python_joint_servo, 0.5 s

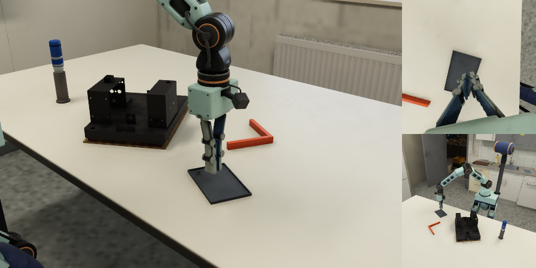R joints 29 49 -28 88 29 49 17, 406 -413 68, 0 0 -100, -99 -10 0, 6. Torso joints 326. Base. Camera -203 -953 514, 66 62 -42, 69 -73 0
arm.servo_j([0.499, 0.863, -0.494, 1.541, 0.498, 0.862, 0.293])
arm.gripper.move(0.006)
torso.move(0.326)
base.move(0.000, 0.000, 0.000)

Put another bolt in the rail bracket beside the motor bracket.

arm.servo_j([0.260, 0.722, -0.548, 1.664, 0.461, 0.892, 0.539])
arm.gripper.move(0.004)
